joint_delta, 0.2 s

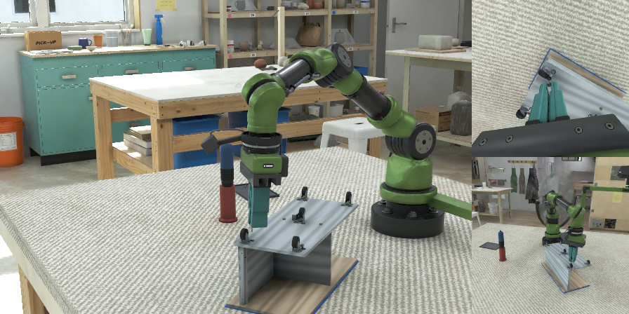R joints -1 49 41 58 -62 96 -158, 520 184 164, 5 -2 -100, -27 -96 1, 6. Camera 1087 1149 540, -46 -85 -23, -88 48 -2

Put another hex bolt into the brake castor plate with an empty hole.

R500501500501500498501494
